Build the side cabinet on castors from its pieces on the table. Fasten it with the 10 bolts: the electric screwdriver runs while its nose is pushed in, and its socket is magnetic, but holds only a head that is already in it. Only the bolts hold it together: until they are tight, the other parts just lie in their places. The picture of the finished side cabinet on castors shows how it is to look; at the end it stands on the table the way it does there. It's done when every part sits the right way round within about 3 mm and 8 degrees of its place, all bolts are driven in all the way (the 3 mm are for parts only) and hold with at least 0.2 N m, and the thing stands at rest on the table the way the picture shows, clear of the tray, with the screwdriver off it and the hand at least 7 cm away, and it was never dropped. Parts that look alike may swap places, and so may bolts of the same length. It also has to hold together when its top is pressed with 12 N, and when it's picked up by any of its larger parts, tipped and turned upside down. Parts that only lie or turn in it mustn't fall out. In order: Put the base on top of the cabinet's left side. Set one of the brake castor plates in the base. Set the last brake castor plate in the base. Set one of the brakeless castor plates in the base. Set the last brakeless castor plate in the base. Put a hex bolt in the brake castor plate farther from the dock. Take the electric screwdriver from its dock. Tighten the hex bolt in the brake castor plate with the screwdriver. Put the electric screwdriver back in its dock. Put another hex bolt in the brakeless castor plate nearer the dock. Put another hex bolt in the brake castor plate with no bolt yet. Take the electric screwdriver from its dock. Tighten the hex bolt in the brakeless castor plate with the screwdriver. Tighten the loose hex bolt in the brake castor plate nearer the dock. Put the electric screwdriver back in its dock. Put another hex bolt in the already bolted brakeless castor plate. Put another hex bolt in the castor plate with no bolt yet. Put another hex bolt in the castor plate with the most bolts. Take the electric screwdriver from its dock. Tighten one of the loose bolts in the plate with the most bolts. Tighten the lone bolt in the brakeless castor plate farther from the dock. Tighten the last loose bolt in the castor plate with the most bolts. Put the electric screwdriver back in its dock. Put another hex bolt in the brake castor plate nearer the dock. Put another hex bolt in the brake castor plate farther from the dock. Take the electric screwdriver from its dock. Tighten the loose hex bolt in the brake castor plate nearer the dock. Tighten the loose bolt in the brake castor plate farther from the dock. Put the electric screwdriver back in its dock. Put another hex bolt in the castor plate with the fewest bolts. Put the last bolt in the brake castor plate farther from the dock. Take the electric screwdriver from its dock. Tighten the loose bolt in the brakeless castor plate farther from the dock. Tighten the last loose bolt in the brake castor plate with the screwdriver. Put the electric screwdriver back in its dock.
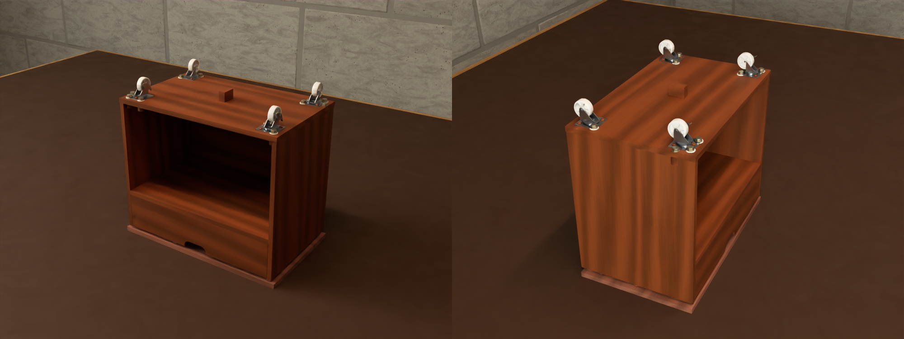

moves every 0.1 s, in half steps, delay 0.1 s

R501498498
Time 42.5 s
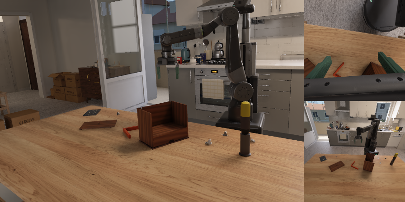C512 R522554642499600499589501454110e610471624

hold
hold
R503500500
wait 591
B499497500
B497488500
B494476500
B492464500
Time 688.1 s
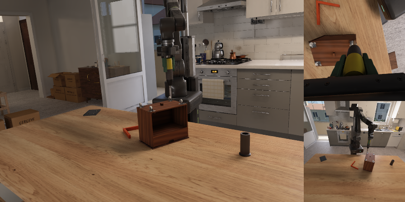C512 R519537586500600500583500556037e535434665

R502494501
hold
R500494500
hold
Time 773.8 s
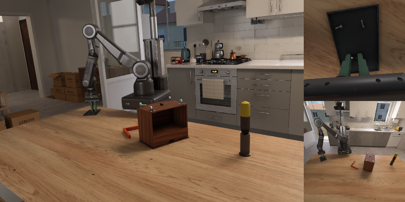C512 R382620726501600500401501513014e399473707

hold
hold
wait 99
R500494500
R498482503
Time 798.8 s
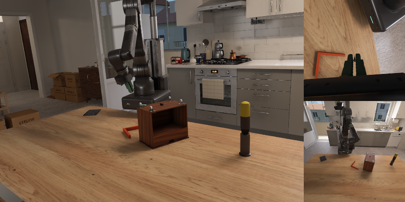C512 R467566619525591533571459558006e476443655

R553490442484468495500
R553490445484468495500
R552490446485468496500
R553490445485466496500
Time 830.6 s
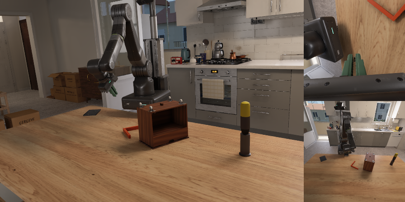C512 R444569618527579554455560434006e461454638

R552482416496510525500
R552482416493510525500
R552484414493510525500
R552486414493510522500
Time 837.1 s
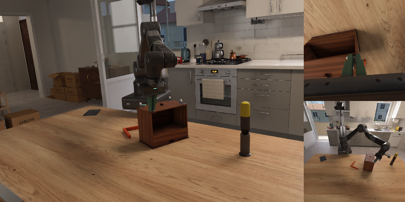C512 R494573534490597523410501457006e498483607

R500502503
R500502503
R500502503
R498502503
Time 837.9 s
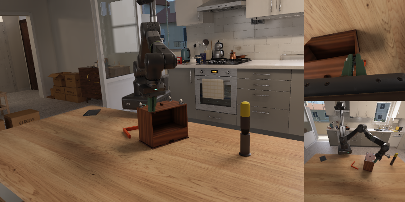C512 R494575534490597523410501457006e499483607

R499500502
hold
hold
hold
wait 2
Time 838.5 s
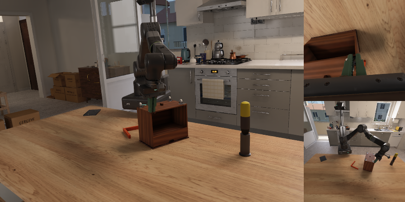C512 R494575534490597523410501457006e499484607

hold
hold
R500500503498500499514
R500500503498500499508
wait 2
R499496502
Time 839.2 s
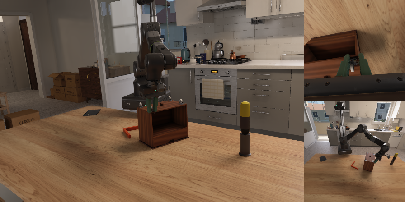C512 R494575534490597523410501457019e499484607

R500492500
R501486496
R502480494
R501478498
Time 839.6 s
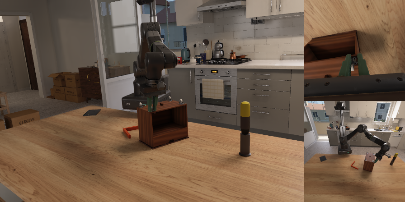C512 R495573533490597522410501457014e499484607

R500476503
R499478507
R496484512
R493490512
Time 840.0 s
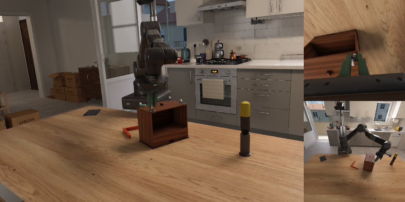C512 R495569533490597522410501457014e499482608

R494494511
R497498508
hold
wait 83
R499486504
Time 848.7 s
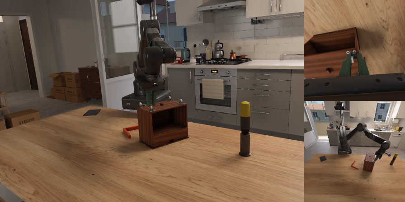C512 R494568535490597522410501457014e498480609

R499472504
R498468503
R499474502
R500484503
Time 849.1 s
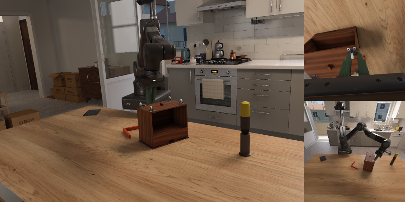C512 R494564535490597522410501457014e498479610

hold
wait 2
R498498503
B500501500
B502508500
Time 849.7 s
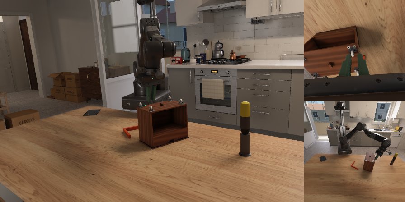C512 R494562535490597522410501457014e498478611

B505520500
B508533500
B511545500
B513553500
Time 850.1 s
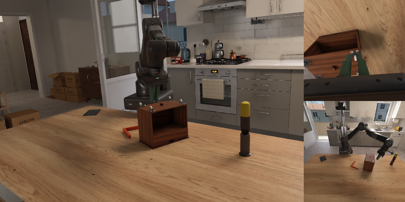C512 R500562530491597522410501457014e504478605

B514557500
B513557501
B512553501
B511545500
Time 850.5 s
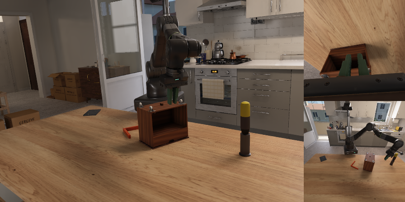C512 R519562513490597523410501457014e523478589

B509534500
B505521500
B502508500
hold
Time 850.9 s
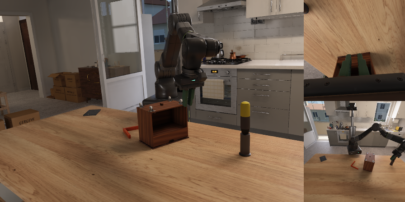C512 R531562502490597523410501457014e535478579

hold
hold
hold
hold
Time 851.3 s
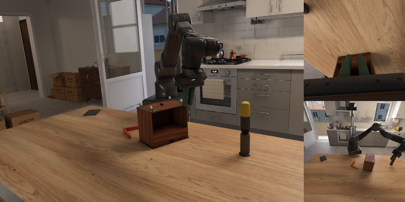C512 R531562502490597522410501457014e535478578

hold
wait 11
R500498503500500500540
R506488502500498500540
R515476504498496499540
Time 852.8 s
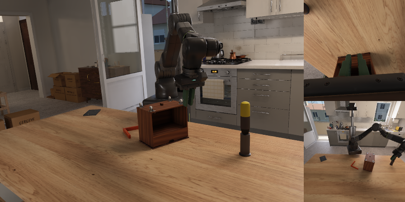C512 R531562502490597523410501457014e535478578

R522474504498488496540
R528480504499476494523
R532484502501468493500
R534488501499464492500
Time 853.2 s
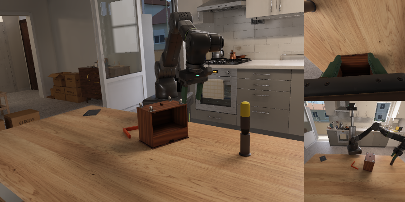C512 R536558502491597521415503448062e537476580

R536490503499464492500
R538490504499464492500
R539492502499464492500
R537494501498464493500
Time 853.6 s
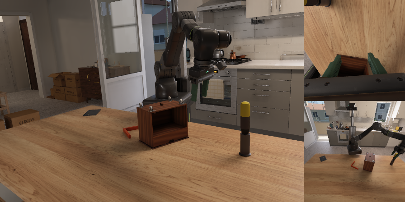C512 R544556502491598518433507427062e541475582

R537494501498464493500
R538492504498464493500
R538494504498464493500
R538496504499466492500
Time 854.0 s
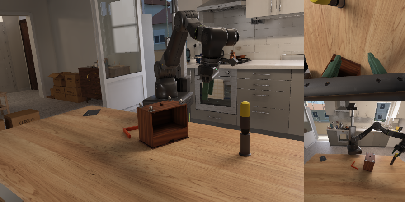C512 R553555502491599514456509411062e544474584

R536496503499466492500
R538496504498464493500
R538496504496464495500
R538496504498464493500
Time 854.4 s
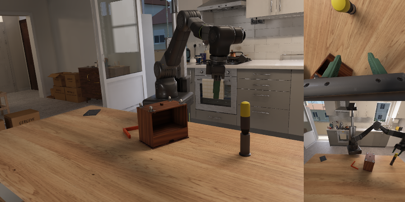C512 R561554503493599511482509402062e548474585

R538496504498464493500
R538498504496464495500
R538498504498464496500
R538500504498464496500
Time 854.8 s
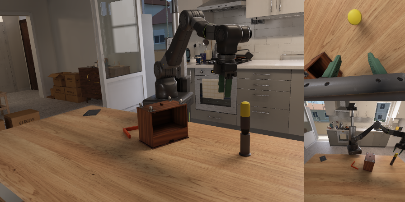C512 R570554503495600507510507401062e551474587

R536502503496464495500
R538502504496464495500
R538502504498464496500
R538504504498464496500
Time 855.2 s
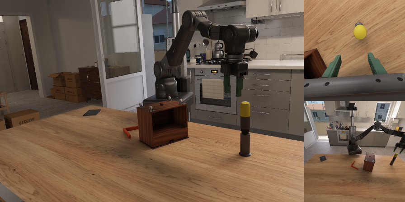C512 R578555503497600504538505408062e555475588

R536504503496466495500
R532506502496470495500
R525508504498476496500
R520508503498480499500
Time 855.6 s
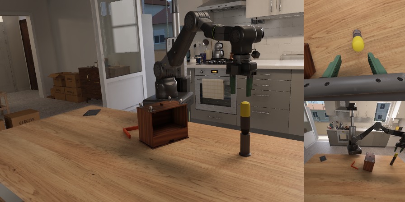C512 R586556503499600501560501420062e558476588

R516510502498488499500
R512514504
R505510504
R500502503500500500500
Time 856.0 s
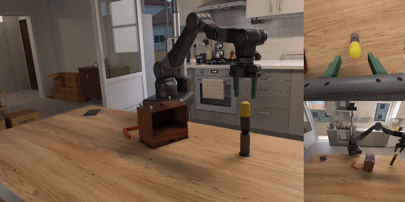C512 R590559504500600500568500426062e560477588

hold
hold
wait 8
R499508502
R499526502
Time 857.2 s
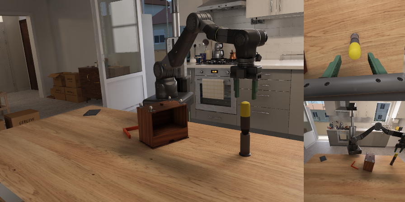C512 R590559504500600500568500426062e560478588

R499546502
R500558500
R499560502
R499556502
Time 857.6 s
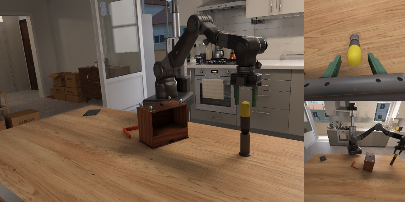C512 R590569503500600500568501426062e561481586

R499546502
R499532502
R500518503
R500508503
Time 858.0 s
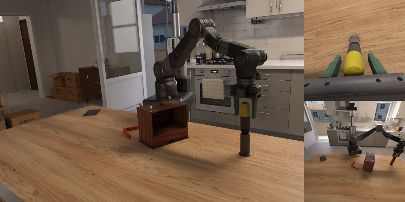C512 R590580503500600500568501426062e563485583

hold
R498500503
R499500502500500500460
R500498503500500500460
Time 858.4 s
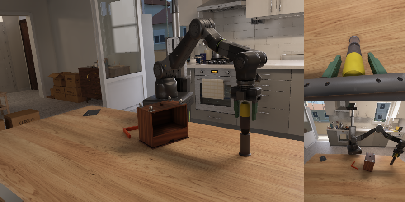C512 R590581503500600500568500426062e563485583

R500498503500500500460
hold
R499498502500500500460
R498498503500500500490
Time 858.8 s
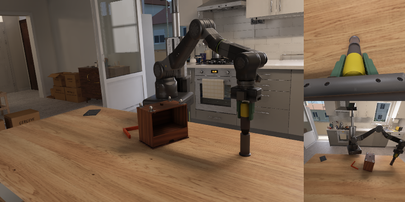C512 R590581503500600501568501426037e563486583

R498498503498500499490
R498498503498500499490
hold
hold
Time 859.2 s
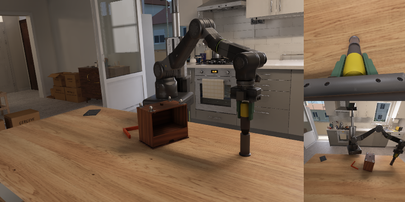C512 R590581503500600500568500426037e563485583

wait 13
R499492502
R499478502
R499454504
R501428506
R500408503
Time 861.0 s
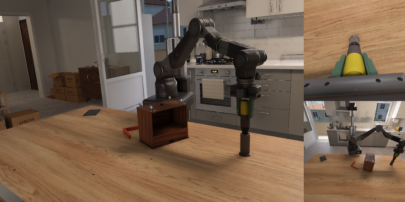C512 R590577503500600500568500426037e562483584

R499400502
R498400503500496500500
R493406509500482500500
R484414518500470500500
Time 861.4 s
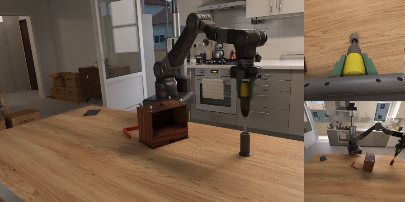C512 R590557503500600500569500427037e560477588

R470424530500466500500
R461432541500466500500
R455442548500466500500
R450450552500466500500
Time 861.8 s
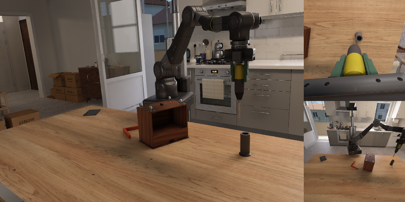C512 R584541509500600500584500446037e555467595

R446456554500464500500
R443462557500464500500
R442468559502466501500
R441472560502466501500
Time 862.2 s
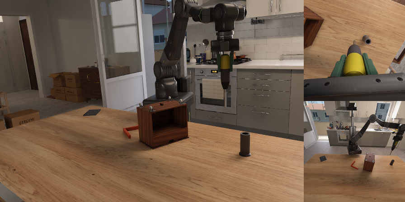C512 R572532520500600499596500471037e546455607

R441476560500466500500
R441478560500466500500
R442480559500466500500
R442482559501466498500
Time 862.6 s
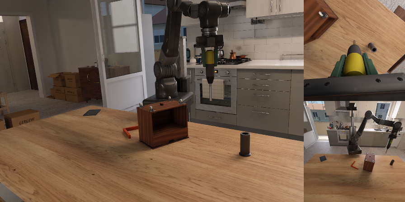C512 R559527533500600499600500497037e538445620

R439486559503464500500
R438488561502464501500
R438492561500466500500
R441494560500468500500
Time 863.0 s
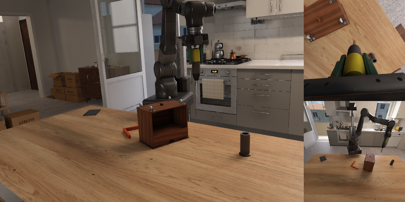C512 R546525545500600500597500524037e530440632

R447498555500470500500
R455502548500472500500
R463508537500478500500
R472512526502486501500
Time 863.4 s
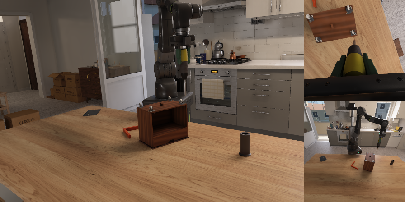C512 R534525557501600499589500546037e524436643

R483516515502492501500
R491514508
hold
hold
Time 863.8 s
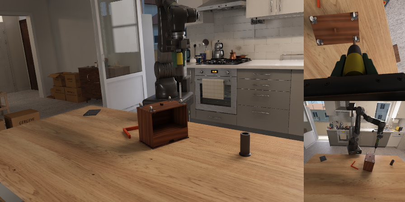C512 R530529561500600500585500553037e523436645

hold
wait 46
R498498503
R495500506
R493500509
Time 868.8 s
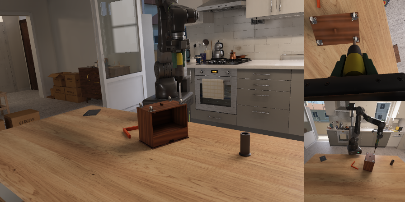C512 R530529561500600500585500552037e523436645

R491500508
R494502505
R496506505
R498508503
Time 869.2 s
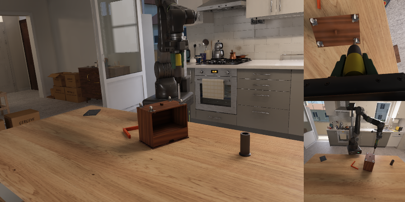C512 R528530562500600500585500553037e523436646

R499506502
R499506502
R499506502
R499504502
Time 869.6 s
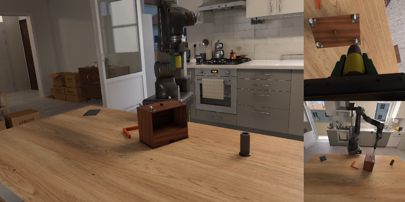C512 R528533562500600500585500552037e523436645

R500502503
R500502503
hold
R499498502
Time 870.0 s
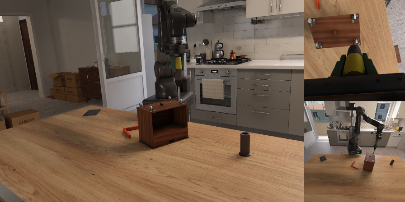C512 R528534562500600500585500552037e523436645

R499498502
hold
R499498502
hold
R499498502
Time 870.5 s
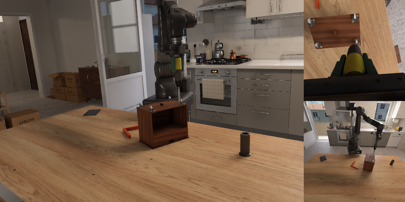C512 R528535562500600500585500552037e523436645

hold
R499498502
R500498500
hold
R500498500
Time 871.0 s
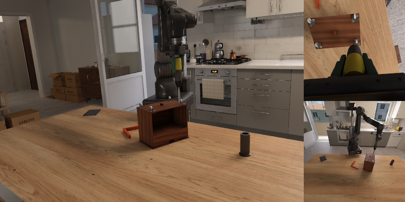C512 R528535562500600500585500552037e523436644

hold
R499498502
R499500502
hold
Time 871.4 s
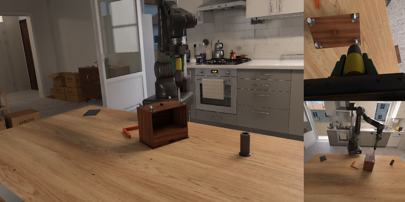C512 R528535562500600500585500552037e524436644

R499500504
hold
R498500506
hold
